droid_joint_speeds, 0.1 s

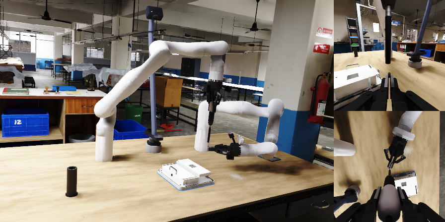R joints 45 43 -44 47 28 99 4, 329 166 339, 0 -1 -100, 99 -17 0, 34. L joints -47 85 -49 99 -11 72 133, 340 187 109, -50 -87 -5, -87 50 0, 3. Camera 1456 -725 551, -86 47 -18, 47 88 8

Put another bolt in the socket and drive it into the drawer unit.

[0.02, 0.03, 0.01, 0.01, 0.01, -0.04, -0.02, 1.00, 0.00, 0.00, 0.00, 0.00, 0.00, 0.00, 0.00, 0.96]
